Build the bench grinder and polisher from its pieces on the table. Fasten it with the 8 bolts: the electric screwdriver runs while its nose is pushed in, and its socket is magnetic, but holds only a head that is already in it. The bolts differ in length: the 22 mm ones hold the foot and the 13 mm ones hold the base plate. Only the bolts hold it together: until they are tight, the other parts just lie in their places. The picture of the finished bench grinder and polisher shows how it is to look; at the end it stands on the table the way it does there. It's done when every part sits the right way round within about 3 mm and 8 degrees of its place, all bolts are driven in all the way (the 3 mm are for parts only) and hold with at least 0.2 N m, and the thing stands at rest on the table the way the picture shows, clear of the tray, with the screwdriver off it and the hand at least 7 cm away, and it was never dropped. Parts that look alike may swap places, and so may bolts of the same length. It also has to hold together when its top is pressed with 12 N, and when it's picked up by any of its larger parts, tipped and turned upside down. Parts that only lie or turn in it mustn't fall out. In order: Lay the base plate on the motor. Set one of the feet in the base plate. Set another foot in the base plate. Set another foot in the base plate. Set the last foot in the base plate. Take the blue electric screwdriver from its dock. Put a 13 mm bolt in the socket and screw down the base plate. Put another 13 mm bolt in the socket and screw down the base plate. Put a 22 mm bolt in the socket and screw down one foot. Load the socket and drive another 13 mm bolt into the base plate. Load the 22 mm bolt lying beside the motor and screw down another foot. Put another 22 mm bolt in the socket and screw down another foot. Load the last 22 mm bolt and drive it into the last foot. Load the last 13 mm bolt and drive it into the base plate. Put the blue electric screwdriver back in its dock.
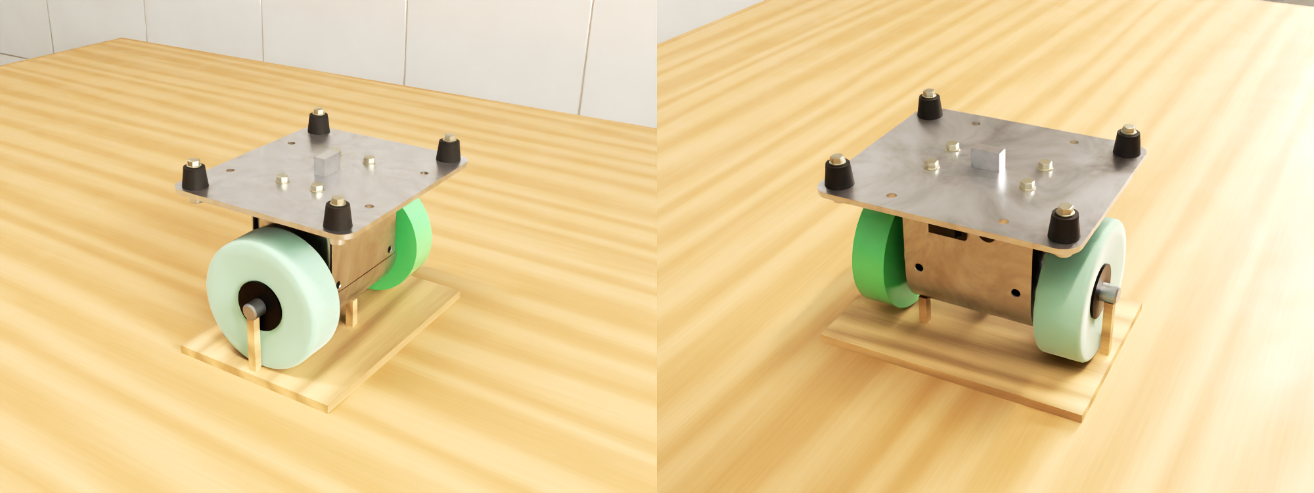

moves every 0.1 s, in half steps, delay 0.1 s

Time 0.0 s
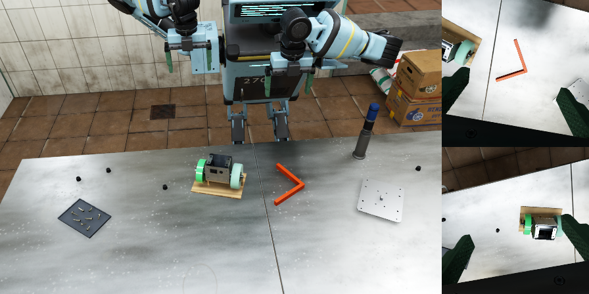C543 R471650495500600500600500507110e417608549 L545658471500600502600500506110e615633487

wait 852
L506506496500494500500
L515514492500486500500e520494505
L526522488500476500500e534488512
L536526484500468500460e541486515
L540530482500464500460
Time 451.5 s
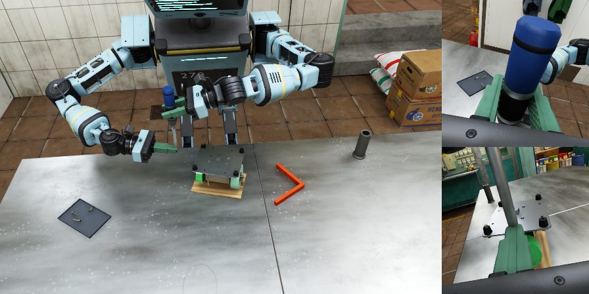C543 R457702459599508489489500401000e349686519 L451663458404525490490500599031e573654498

hold
hold
hold
hold
hold
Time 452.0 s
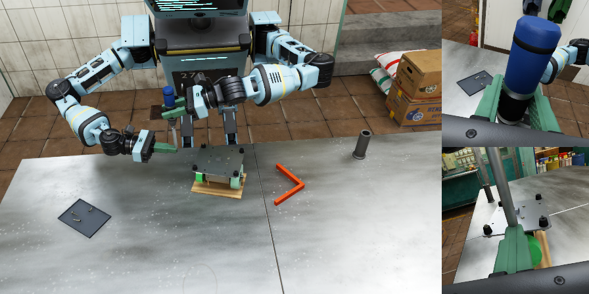C543 R457702459599508489489500401000e349686519 L451663458404525490490500599031e573654498

hold
hold
hold
hold
hold
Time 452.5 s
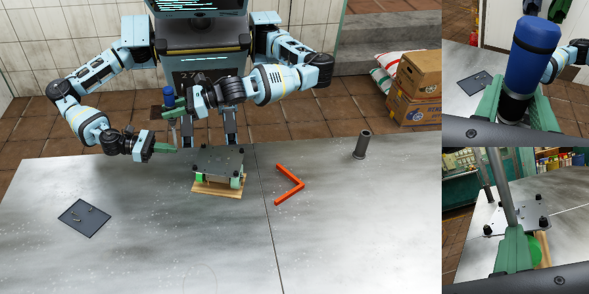C543 R457702459599508489489500401000e349686519 L451663458404525490490500599031e573654498

hold
hold
hold
hold
hold
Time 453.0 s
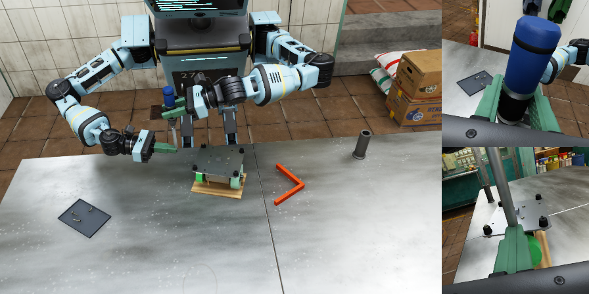C543 R457702459599508489489500401000e349686519 L451663458404525490490500599031e573654498

hold
hold
hold
hold
hold
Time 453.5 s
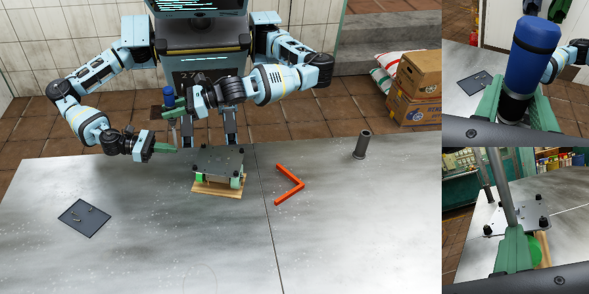C543 R457702459599508489489500401000e349686519 L451663458404525490490500599031e573654498

hold
hold
hold
hold
hold
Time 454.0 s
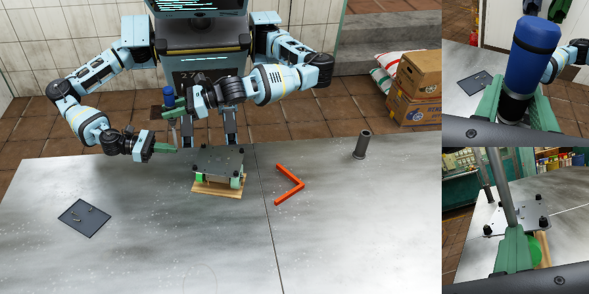C543 R457702459599508489489500401000e349686519 L451663458404525490490500599031e573654498

hold
hold
hold
hold
hold
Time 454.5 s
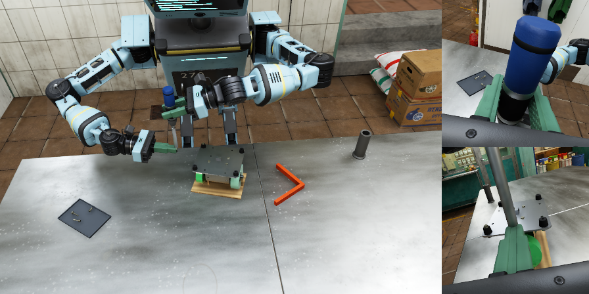C543 R457702459599508489489500401000e349686519 L451663458404525490490500599031e573654498

hold
hold
hold
hold
hold
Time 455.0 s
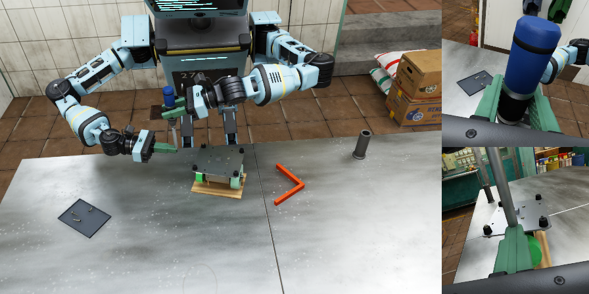C543 R457702459599508489489500401000e349686519 L451663458404525490490500599031e573654498

hold
hold
hold
hold
hold
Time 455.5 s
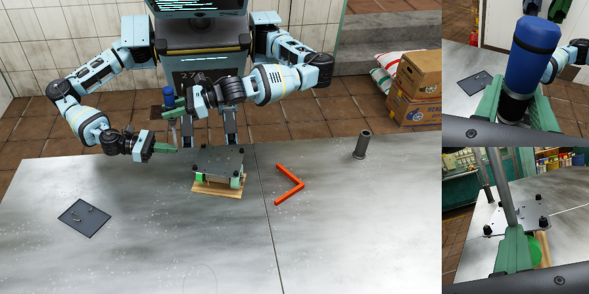C543 R457702459599508489489500401000e349686519 L451663458404525490490500599031e573654498

hold
hold
hold
hold
hold
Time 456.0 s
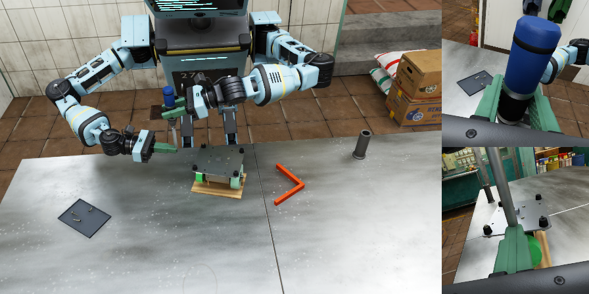C543 R457702459599508489489500401000e349686519 L451663458404525490490500599031e573654498

hold
hold
hold
hold
hold
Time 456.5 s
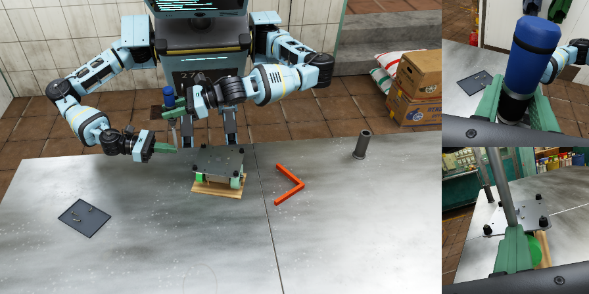C543 R457702459599508489489500401000e349686519 L451663458404525490490500599031e573654498

hold
hold
hold
hold
hold
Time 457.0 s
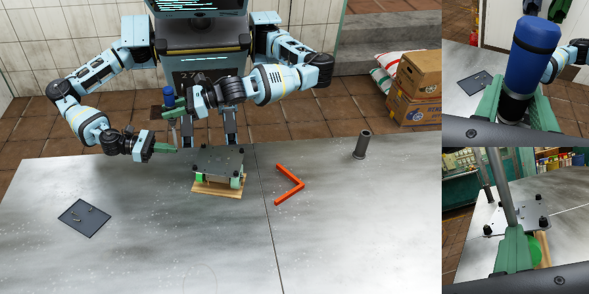C543 R457702459599508489489500401000e349686519 L451663458404525490490500599031e573654498

hold
hold
hold
hold
hold
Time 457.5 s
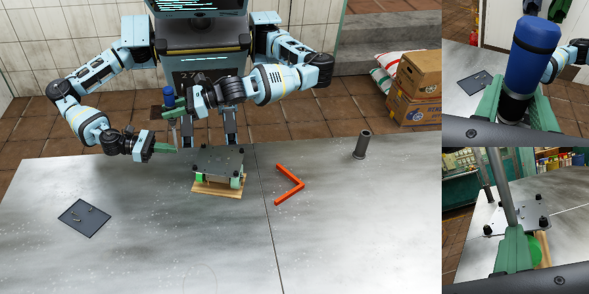C543 R457702459599508489489500401000e349686519 L451663458404525490490500599031e573654498

hold
hold
hold
hold
hold
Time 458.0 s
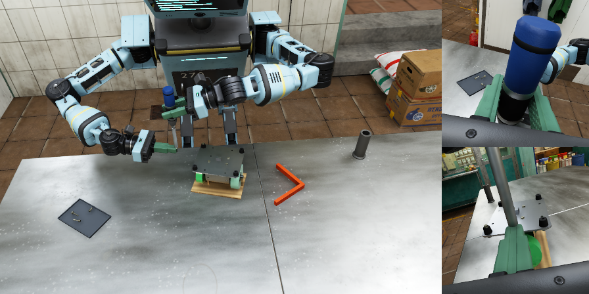C543 R457702459599508489489500401000e349686519 L451663458404525490490500599031e573654498

hold
hold
hold
hold
hold
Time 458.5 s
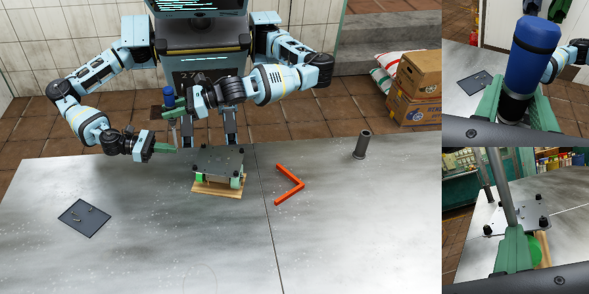C543 R457702459599508489489500401000e349686519 L451663458404525490490500599031e573654498

hold
hold
hold
hold
hold
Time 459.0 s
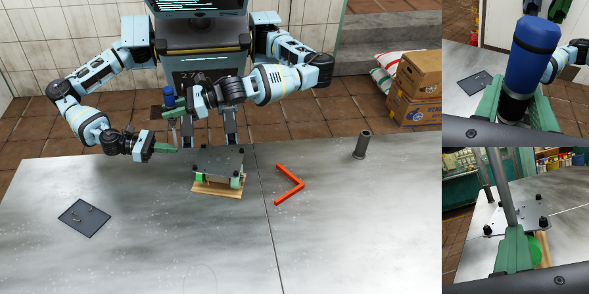C543 R457702459599508489489500401000e349686519 L451663458404525490490500599031e573654498

hold
hold
hold
hold
hold
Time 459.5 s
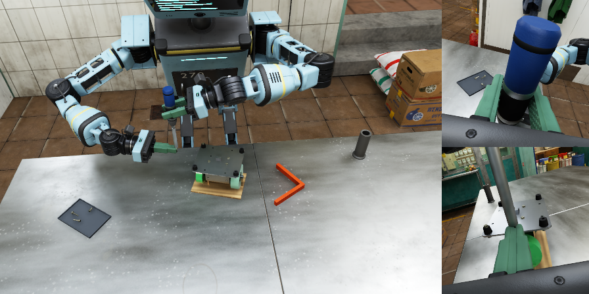C543 R457702459599508489489500401000e349686519 L451663458404525490490500599031e573654498

hold
hold
hold
hold
hold
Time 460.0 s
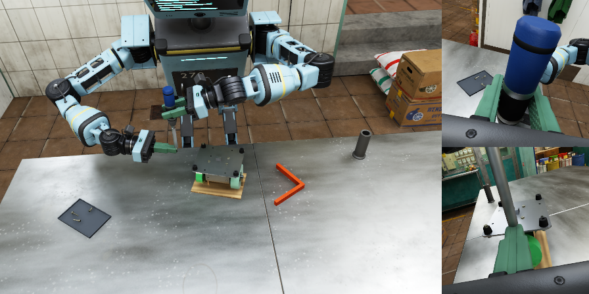C543 R457702459599508489489500401000e349686519 L451663458404525490490500599031e573654498

hold
hold
hold
hold
hold
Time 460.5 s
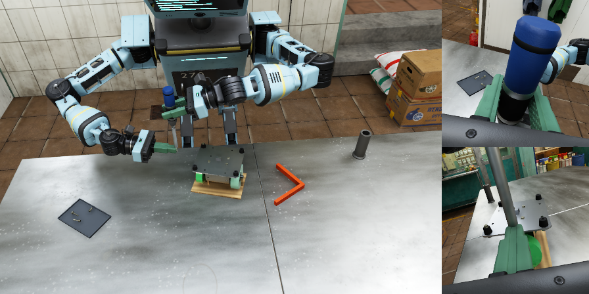C543 R457702459599508489489500401000e349686519 L451663458404525490490500599031e573654498

hold
hold
hold
hold
hold
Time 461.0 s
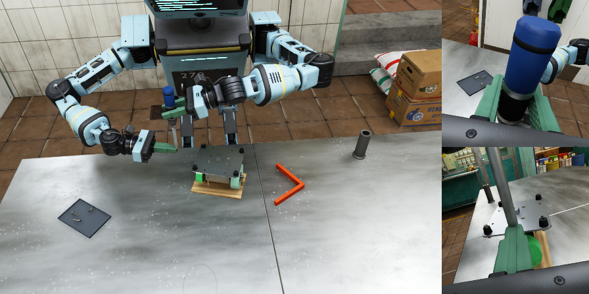C543 R457702459599508489489500401000e349686519 L451663458404525490490500599031e573654498

hold
hold
hold
hold
hold
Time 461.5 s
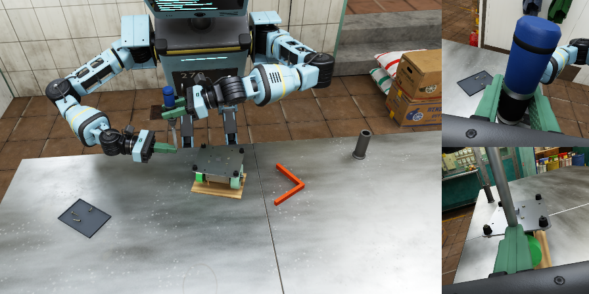C543 R457702459599508489489500401000e349686519 L451663458404525490490500599031e573654498

hold
hold
hold
hold
hold
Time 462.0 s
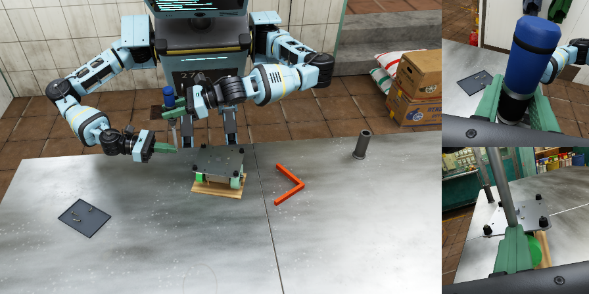C543 R457702459599508489489500401000e349686519 L451663458404525490490500599031e573654498

hold
hold
hold
hold
hold
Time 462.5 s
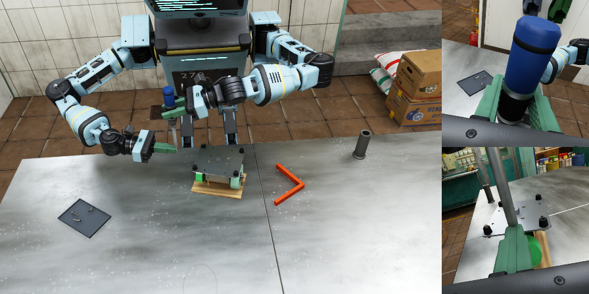C543 R457702459599508489489500401000e349686519 L451663458404525490490500599031e573654498

hold
hold
hold
hold
hold
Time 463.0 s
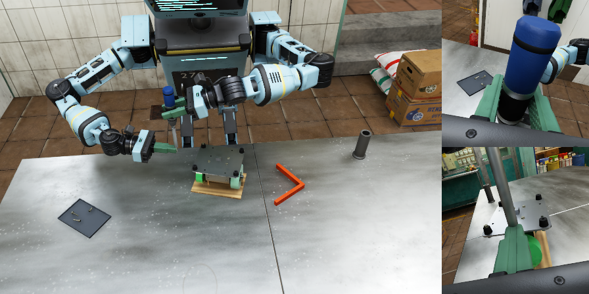C543 R457702459599508489489500401000e349686519 L451663458404525490490500599031e573654498

hold
hold
hold
hold
hold
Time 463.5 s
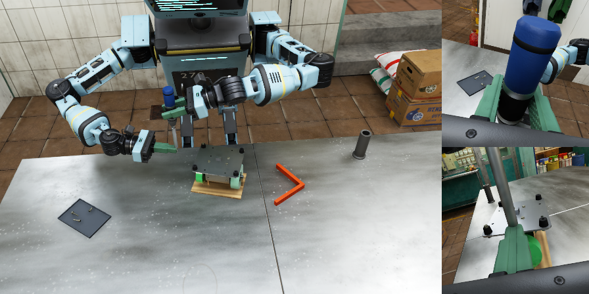C543 R457702459599508489489500401000e349686519 L451663458404525490490500599031e573654498

hold
hold
hold
hold
hold
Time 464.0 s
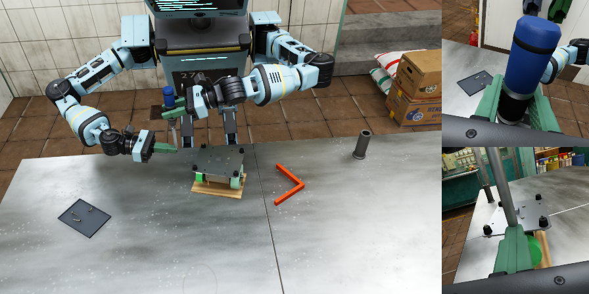C543 R457702459599508489489500401000e349686519 L451663458404525490490500599031e573654498

hold
hold
hold
hold
hold
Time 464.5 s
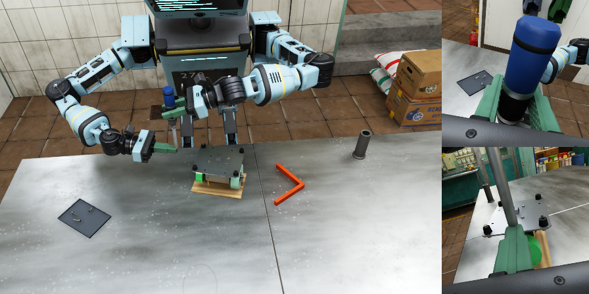C543 R457702459599508489489500401000e349686519 L451663458404525490490500599031e573654498

hold
hold
hold
hold
hold
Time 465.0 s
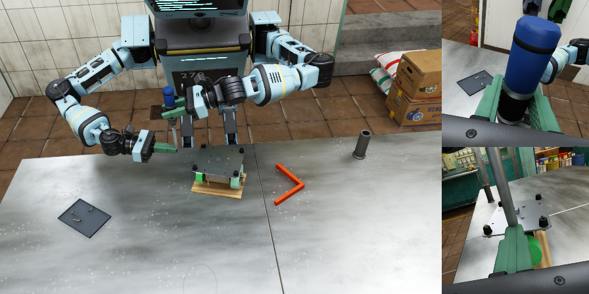C543 R457702459599508489489500401000e349686519 L451663458404525490490500599031e573654498

hold
hold
hold
hold
hold
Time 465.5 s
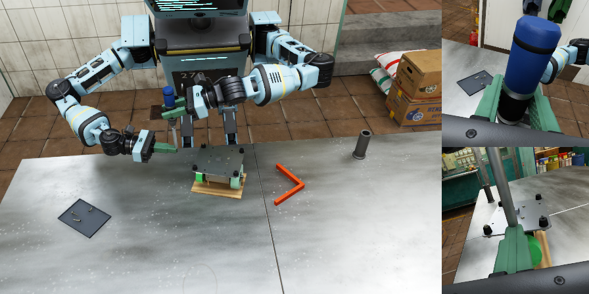C543 R457702459599508489489500401000e349686519 L451663458404525490490500599031e573654498

hold
hold
hold
hold
hold
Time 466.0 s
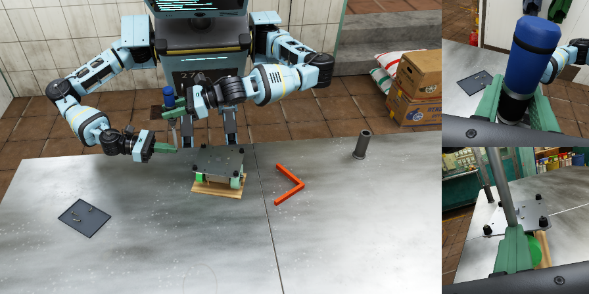C543 R457702459599508489489500401000e349686519 L451663458404525490490500599031e573654498

hold
hold
hold
hold
hold
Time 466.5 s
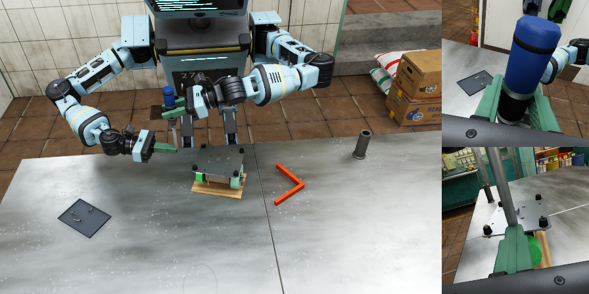C543 R457702459599508489489500401000e349686519 L451663458404525490490500599031e573654498

hold
hold
hold
hold
hold
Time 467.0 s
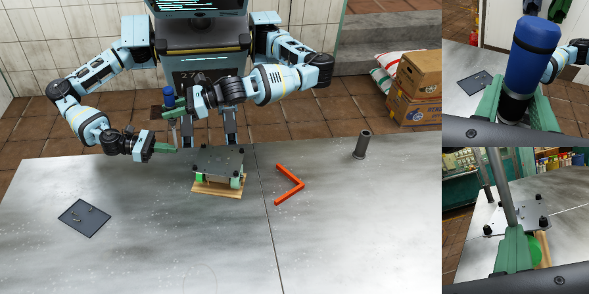C543 R457702459599508489489500401000e349686519 L451663458404525490490500599031e573654498

hold
hold
hold
hold
hold
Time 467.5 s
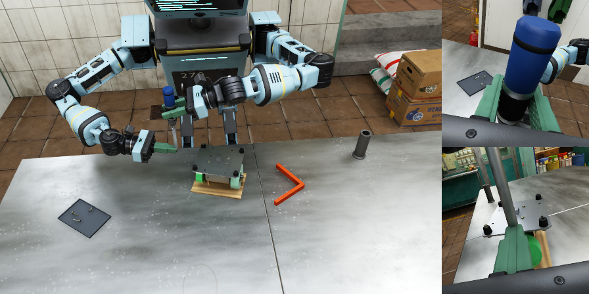C543 R457702459599508489489500401000e349686519 L451663458404525490490500599031e573654498

hold
R500498500501500498514 L502498501
R500498500500500500510 L507492499
L516486499
L526480497
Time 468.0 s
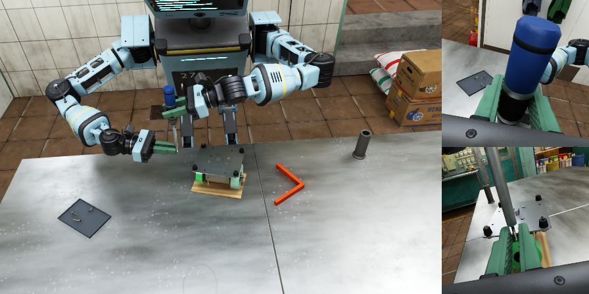C543 R457701459599508489489499401010e349686519 L452663458404525490490500599031e574654498

L523478498
L513488500
hold
hold
hold
hold
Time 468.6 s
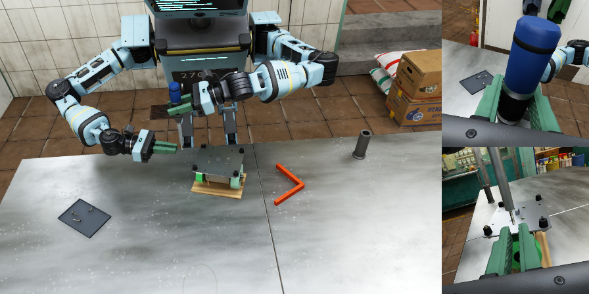C543 R457702459599508489489500401010e349686519 L456660458404525490490500599031e577654500

hold
hold
L500498500
hold
hold
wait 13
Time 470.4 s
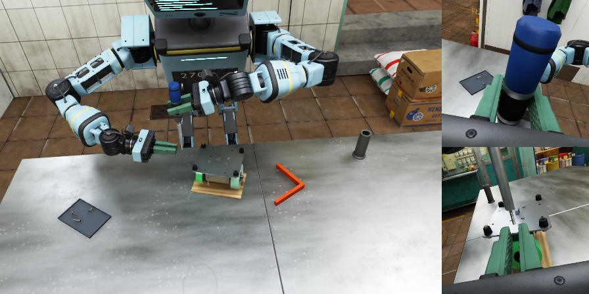C543 R457702459599508489489500401010e349686519 L456660458404525490490500599031e577654500

hold
hold
hold
hold
hold
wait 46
